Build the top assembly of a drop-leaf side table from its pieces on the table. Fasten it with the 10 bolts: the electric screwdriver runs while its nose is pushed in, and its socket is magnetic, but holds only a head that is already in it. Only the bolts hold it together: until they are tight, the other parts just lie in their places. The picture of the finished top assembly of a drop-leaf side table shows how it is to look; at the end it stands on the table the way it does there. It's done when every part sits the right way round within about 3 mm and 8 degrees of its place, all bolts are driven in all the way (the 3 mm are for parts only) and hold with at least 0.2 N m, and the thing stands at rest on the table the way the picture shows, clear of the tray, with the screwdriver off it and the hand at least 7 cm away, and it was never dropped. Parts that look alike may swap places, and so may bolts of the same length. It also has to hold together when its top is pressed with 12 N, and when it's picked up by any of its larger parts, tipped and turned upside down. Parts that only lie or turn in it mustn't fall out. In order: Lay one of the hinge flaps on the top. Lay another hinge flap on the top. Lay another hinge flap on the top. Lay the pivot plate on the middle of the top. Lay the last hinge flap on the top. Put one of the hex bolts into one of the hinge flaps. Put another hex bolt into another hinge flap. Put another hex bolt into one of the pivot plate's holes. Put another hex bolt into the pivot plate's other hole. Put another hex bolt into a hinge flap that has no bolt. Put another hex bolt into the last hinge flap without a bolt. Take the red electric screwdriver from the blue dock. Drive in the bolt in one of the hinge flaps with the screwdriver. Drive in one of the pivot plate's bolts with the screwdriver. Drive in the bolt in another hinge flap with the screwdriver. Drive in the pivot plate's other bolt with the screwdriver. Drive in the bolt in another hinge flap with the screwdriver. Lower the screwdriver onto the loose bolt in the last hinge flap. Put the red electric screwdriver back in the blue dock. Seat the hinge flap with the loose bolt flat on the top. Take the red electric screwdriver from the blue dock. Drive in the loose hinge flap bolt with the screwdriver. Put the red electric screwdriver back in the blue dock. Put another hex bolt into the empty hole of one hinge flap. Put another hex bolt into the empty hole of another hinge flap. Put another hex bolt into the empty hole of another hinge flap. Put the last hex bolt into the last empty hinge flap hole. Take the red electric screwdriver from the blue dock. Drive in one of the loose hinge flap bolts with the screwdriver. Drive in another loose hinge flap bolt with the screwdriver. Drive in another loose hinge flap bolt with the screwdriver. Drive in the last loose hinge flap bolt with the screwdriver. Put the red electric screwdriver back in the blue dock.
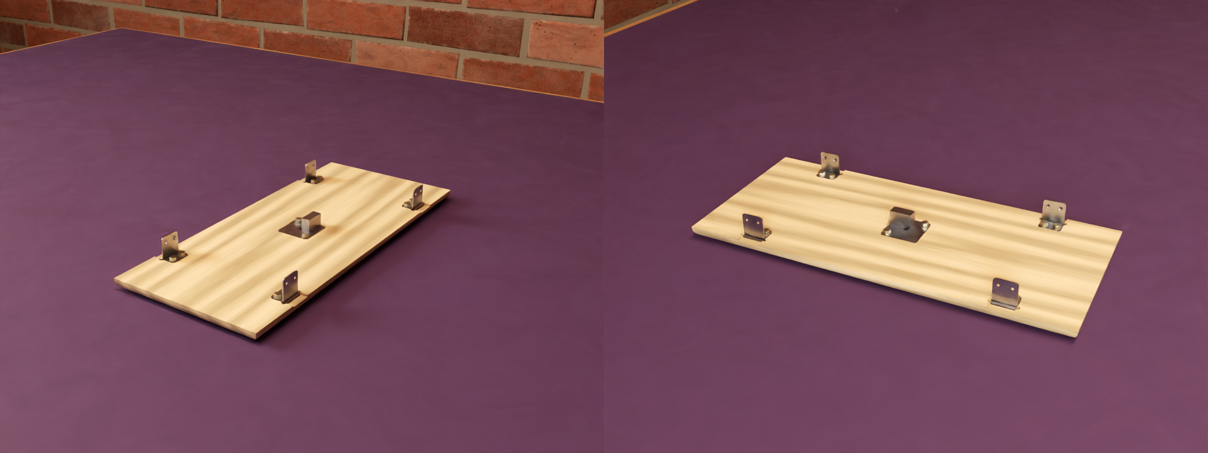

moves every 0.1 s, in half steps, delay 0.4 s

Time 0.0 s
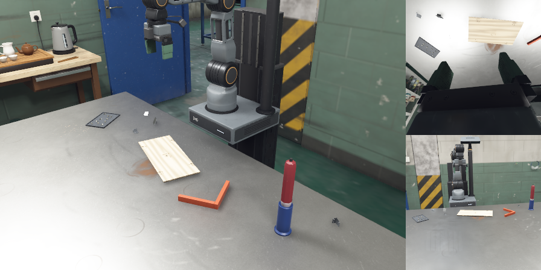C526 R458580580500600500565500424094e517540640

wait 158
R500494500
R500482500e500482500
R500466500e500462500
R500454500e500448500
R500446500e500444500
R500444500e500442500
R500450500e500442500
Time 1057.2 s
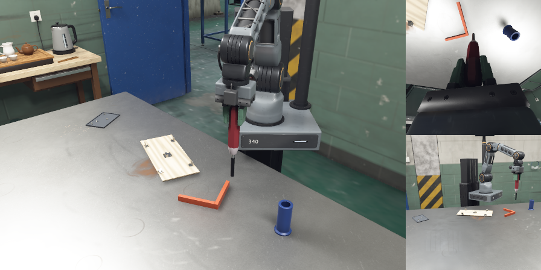C526 R524597471500600501594501466029e550525547

R571480447498476499500
R563482453500480500500
R544488466500486500500
R525490479498492499500
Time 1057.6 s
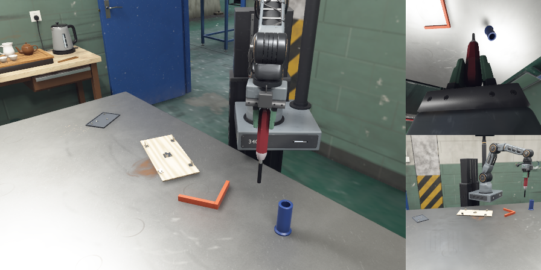C526 R542593457500600501599501485029e553529538

R509494492
hold
R500498500
hold
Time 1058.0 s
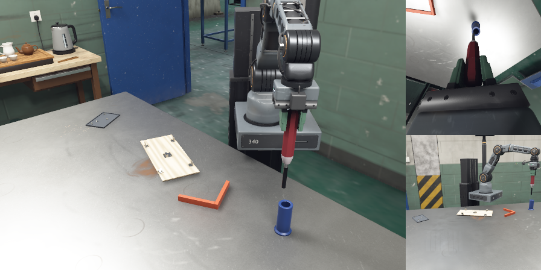C526 R554590448500600501600500498029e556532532

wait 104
R500502500
R501508498
R501520498
R502530501
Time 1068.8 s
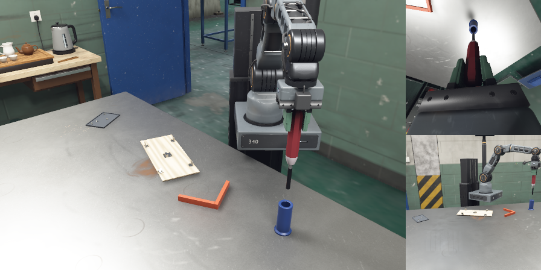C526 R554590447500600500600500498029e556532532

R502538501
R500542500
R500544500
R502544501
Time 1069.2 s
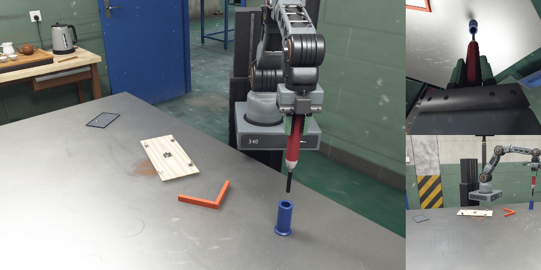C526 R555594447500600501600500498029e556532531

R502544501
R503544500
R500544500
R496546502
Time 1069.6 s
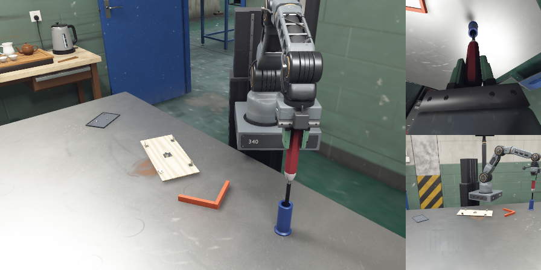C526 R555604447500600500600500498029e556533529

R494542500
R497538500
R500528500
R502518501
